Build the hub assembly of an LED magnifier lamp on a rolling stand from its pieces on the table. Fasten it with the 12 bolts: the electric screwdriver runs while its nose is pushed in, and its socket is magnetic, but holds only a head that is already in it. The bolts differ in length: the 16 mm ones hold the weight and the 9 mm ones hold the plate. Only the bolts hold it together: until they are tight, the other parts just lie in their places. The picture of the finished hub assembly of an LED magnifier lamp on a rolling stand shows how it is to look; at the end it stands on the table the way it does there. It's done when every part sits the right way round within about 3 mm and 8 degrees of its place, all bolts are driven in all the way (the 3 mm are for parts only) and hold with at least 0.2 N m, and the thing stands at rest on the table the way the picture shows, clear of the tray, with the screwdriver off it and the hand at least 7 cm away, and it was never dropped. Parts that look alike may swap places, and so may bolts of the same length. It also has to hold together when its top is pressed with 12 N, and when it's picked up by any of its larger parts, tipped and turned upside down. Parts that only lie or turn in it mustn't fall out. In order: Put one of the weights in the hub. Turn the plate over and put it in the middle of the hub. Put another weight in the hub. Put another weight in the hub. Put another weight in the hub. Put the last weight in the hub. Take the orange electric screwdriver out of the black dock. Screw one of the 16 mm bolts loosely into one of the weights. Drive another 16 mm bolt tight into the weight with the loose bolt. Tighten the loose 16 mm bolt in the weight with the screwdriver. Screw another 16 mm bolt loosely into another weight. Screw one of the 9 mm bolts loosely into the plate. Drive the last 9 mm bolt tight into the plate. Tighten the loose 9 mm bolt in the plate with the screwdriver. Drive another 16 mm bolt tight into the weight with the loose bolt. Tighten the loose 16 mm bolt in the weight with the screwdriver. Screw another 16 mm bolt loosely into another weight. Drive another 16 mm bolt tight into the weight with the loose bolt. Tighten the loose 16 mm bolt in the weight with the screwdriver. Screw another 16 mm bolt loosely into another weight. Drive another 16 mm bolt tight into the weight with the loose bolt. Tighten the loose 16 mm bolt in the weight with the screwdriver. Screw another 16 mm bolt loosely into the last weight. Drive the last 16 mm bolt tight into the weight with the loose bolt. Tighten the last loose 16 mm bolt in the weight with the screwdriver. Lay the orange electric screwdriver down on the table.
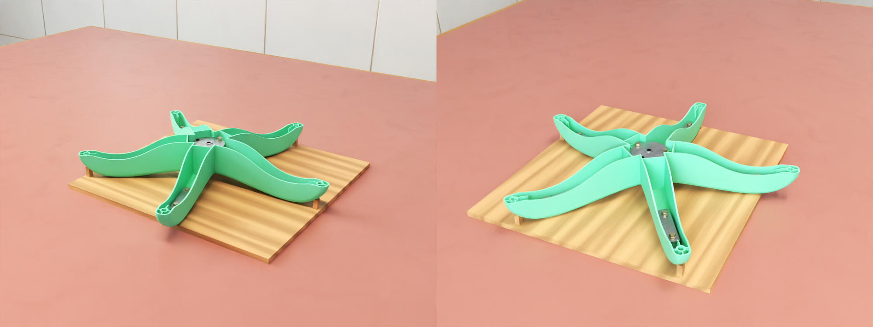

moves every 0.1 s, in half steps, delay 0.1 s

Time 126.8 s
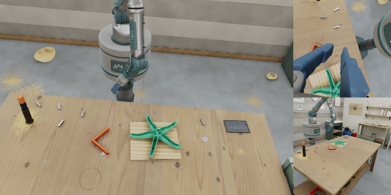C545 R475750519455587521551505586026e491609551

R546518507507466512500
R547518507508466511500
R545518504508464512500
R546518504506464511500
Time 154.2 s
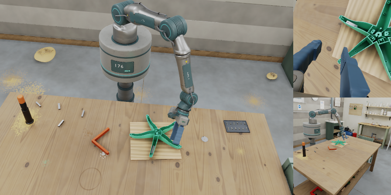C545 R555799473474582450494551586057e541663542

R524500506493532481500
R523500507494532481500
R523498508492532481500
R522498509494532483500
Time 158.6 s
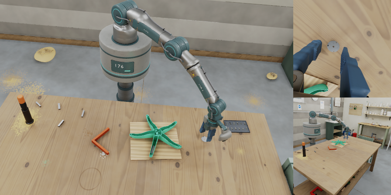C545 R610812486503600492541491409057e550695547

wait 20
R496496503500500500496
R496500505498502499500
R493504505498504499500
R492506507498504499506
R492504507500504500500
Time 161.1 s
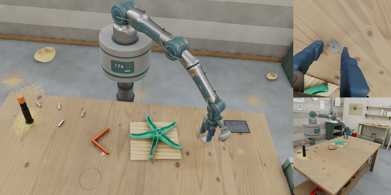C545 R609813486504600491540490409052e550695547

R492506507
R496508505
R497510503
R497508503500500500496
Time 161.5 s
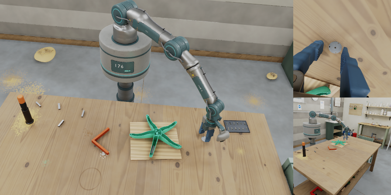C545 R608815487503600491539491408052e550695547

R496506505
R497504503
R499502502
R498502504
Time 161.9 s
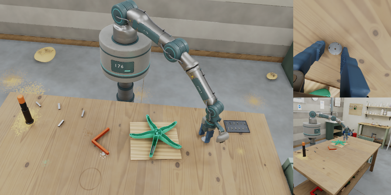C545 R608817487503600491538491408048e550698547

R498500504
hold
R497498503
R497500503
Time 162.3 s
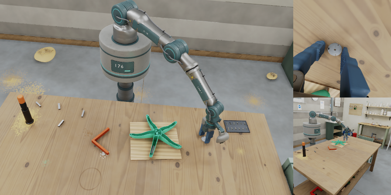C545 R608818487503600491539491408048e549699548

hold
hold
R497500503
hold
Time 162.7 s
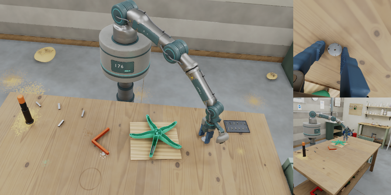C545 R608818487503600492539491408048e549700548

R497496503
hold
hold
hold
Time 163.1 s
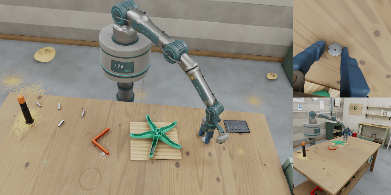C545 R608818487503600492538491408048e549700548

hold
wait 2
R497496501498500499494
hold
hold
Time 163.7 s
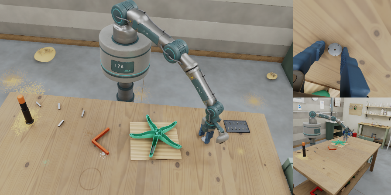C545 R608818487503600491538490408048e549700548

R498496504500500500504
R498496504500500500515
R498496504500500500495
R497496503
